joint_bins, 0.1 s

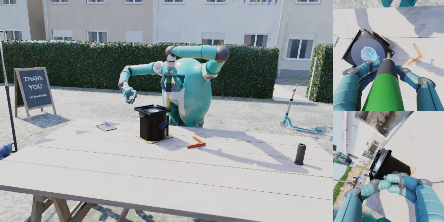R joints 30 83 -43 121 148 -24 65, 396 -157 221, 31 89 -34, 44 -45 -78, 0, tips 0 -4 129, 12 4 130, -12 4 130. L joints 109 67 -78 118 113 -86 10, 363 142 336, 0 -4 -100, -45 89 -4, 26, tips 0 21 144, 12 -22 146, -12 -21 146. Torso joints 488. Base. Camera 1506 1073 587, -74 -62 -26, -64 76 3

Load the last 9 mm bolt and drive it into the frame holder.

128 128 128 128 128 128 128 0 128 128 128 128 128 128 128 128 128 130 128 131 123 133 124 126 23 128 128 128 128 128 128 128 128 128 128 128 128 128
